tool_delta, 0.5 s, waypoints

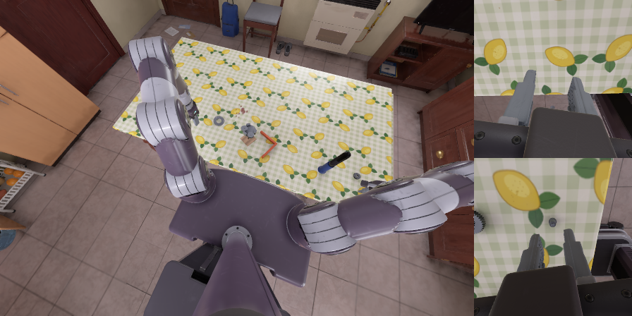R 638 815 122, 0 100 0, -18 0 -98, 28. L -240 721 507, 0 100 1, 84 0 -54, 43. Base. Camera 884, 0 93 37, 100 0 0

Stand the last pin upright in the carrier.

R510502522500501504500 L500500500 B500500500
